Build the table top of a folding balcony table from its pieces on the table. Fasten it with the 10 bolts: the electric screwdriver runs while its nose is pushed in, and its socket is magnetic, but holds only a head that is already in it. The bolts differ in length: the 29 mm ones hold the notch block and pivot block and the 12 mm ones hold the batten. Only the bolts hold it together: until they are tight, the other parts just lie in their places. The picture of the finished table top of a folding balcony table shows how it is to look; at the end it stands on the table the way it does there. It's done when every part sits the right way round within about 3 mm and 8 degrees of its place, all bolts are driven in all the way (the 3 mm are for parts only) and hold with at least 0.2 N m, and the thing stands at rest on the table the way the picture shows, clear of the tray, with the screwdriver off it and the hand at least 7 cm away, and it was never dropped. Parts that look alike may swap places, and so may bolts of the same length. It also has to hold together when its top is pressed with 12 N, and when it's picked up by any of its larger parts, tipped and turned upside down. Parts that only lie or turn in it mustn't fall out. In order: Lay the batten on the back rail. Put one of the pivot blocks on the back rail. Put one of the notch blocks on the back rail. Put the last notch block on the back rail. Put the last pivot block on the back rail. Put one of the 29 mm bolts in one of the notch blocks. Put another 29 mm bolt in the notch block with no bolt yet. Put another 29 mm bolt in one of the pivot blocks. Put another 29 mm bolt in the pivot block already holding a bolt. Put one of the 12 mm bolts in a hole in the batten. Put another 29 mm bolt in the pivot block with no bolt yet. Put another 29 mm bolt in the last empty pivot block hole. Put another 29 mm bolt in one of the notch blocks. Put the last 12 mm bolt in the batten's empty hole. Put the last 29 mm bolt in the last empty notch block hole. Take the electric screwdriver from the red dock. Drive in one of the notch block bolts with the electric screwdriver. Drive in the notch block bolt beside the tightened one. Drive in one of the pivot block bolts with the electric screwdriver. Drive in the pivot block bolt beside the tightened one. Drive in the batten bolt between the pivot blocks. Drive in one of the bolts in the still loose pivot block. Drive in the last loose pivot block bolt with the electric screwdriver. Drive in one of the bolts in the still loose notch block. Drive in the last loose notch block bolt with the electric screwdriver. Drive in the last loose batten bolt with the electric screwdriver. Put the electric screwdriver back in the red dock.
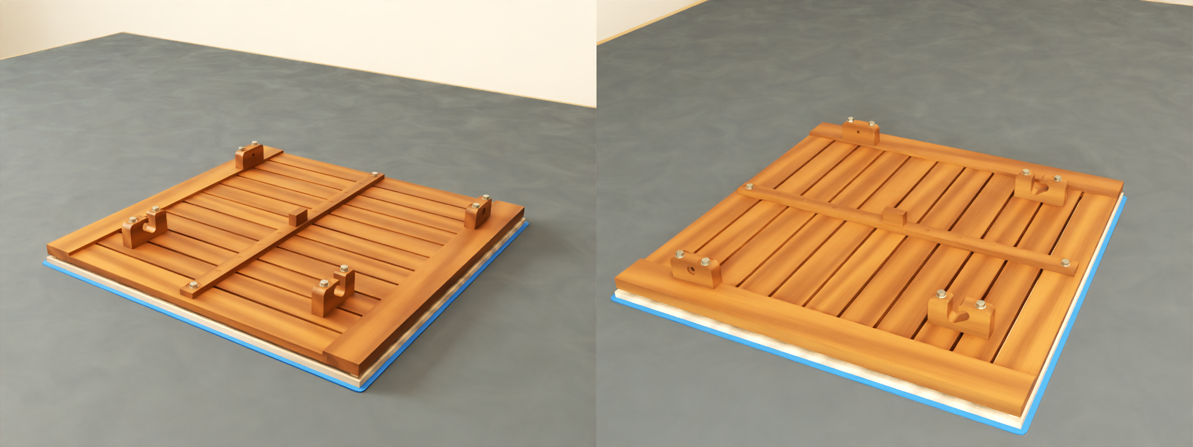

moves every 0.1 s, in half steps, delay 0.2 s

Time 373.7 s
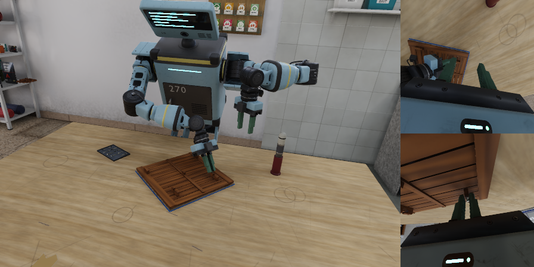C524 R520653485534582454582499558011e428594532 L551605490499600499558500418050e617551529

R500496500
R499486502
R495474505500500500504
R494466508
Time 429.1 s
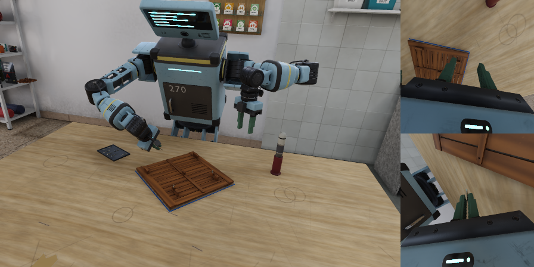C524 R457648528533574559459567438006e382587544 L551605490499600499558500418050e617551529

R542496494510526524500
R542492496510526522500
R542492496508528523500e531484478
R542494494506528523500
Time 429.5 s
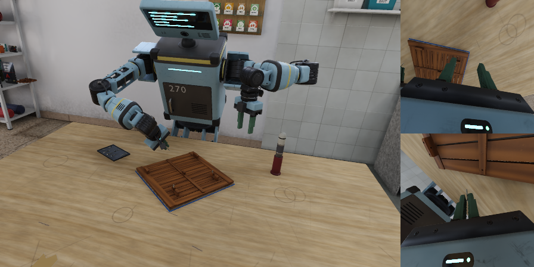C524 R468647527530576558434560455006e391585538 L551605490499600499558500418050e617551529

R542494496508528523500
R544494495508528523500
R542494496508528523500
R540496496508528523500
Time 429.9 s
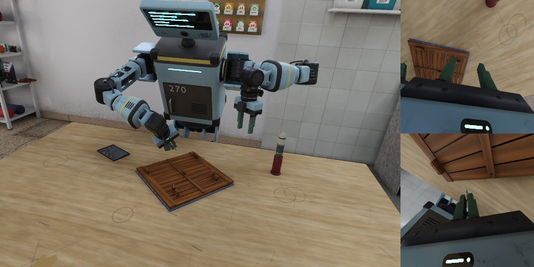C524 R476645526529578556418551472006e396582535 L551605490499600499558500418050e617551529

R538496497507528521500
R540496494507528521500
R542496494508528523500
R542494496506528523500
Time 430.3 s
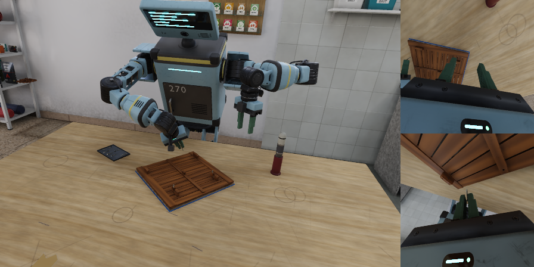C524 R486644524527579554406535496006e406580531 L551605490499600499558500418050e617551529

R543494497505528521500
R543492498505528521500
R540494496507528521500
R538496495507526519500
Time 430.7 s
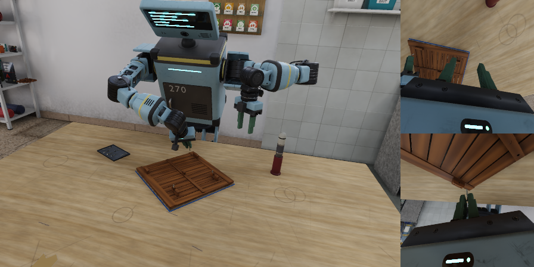C524 R494643524525581553403520515006e413578529 L551605490499600499558500418050e617551529

R533502494504522517500
R525508494503516514500
R516516496501510506500
R506518500
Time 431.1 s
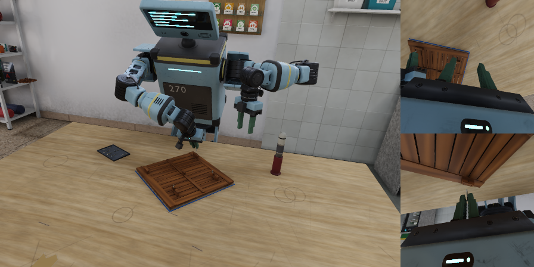C524 R503643522523582552406504535006e424576527 L551605490499600499558500418050e617551529

R500512500
hold
hold
hold
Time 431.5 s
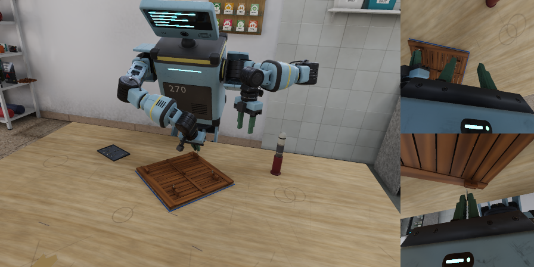C524 R504646522524582552407504536006e425577527 L551605490499600499558500418050e617551529

R500500500500500502500
hold
hold
hold
hold
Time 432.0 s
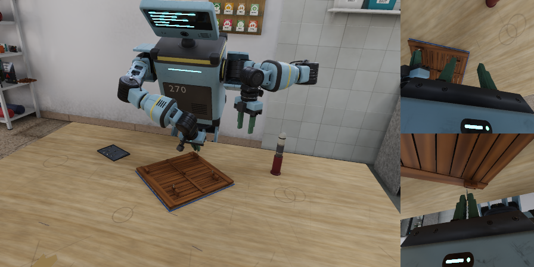C524 R504646522523582552407503536006e425577527 L551605490499600499558500418050e617551529

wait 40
R500502500
R500504500
R500506500
R498506500
R498504500
R500504500
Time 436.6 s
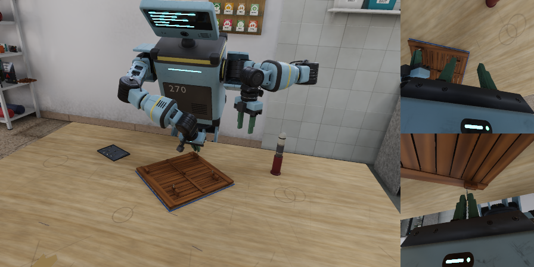C524 R503647522523582552407503536006e425578527 L551605490499600499558500418050e617551529

hold
R500502500
R500502500
hold
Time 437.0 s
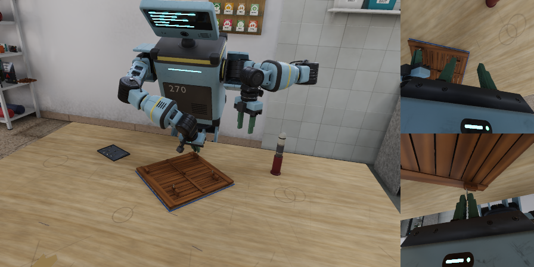C524 R503648522523582552407503536006e425578527 L551605490499600499558500418050e617551529

R500502500
hold
R500502500
hold
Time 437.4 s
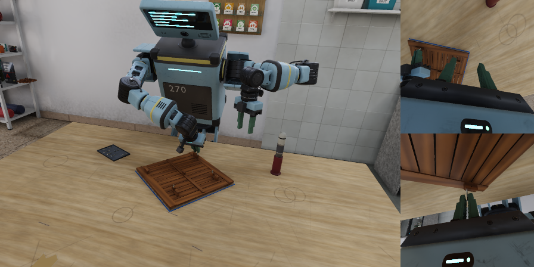C524 R503648522523582552407503536006e425578527 L551605490499600499558500418050e617551529

R500502500
R500506500
R500508500
R500510500
R500510500
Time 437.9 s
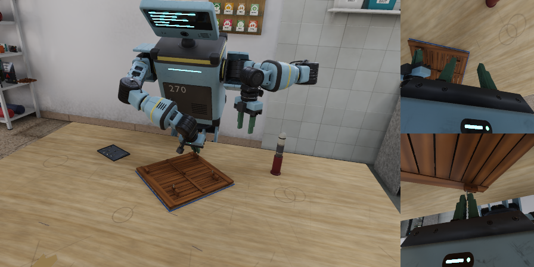C524 R503649522523582552407503536006e426579527 L551605490499600499558500418050e617551529

R502508500
R502508500
R500508500
R499508502
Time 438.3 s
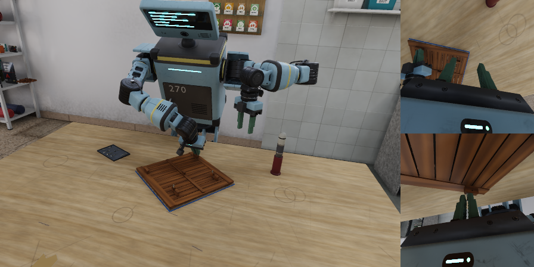C524 R504651522523582552407503536006e426580528 L551605490499600499558500418050e617551529

R499506502
R498506500
R500504500
hold
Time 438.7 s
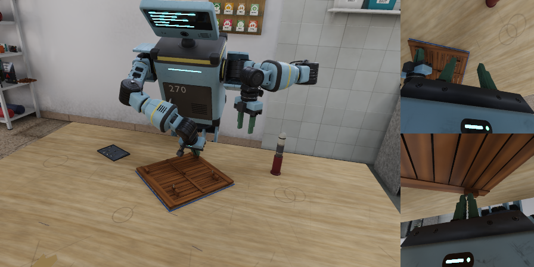C524 R503653523523582552407503536006e426581528 L551605490499600499558500418050e617551529

R500502500
hold
hold
R500504498
hold
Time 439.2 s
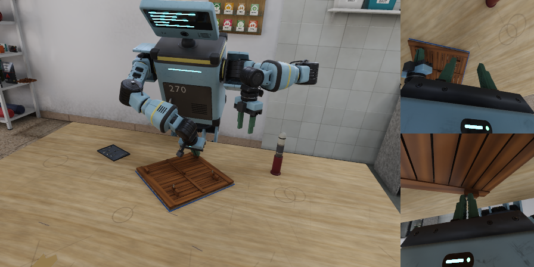C524 R503653523523582552407503536006e426581528 L551605490499600499558500418050e617551529

R500500500
hold
hold
hold
